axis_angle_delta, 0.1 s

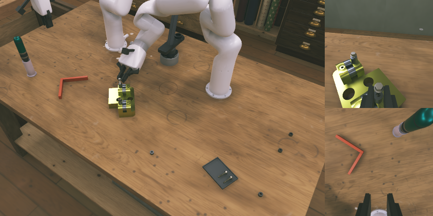R 400 -400 290, 0 0 -100, -21 -98 0, 23. L 339 -28 106, 89 7 -45, 10 -99 4, 14. Camera 1063 694 947, -57 -39 -72, -57 82 1

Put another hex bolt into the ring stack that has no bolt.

left position: 0.0 0.0 -0.3; gripper: 0.6
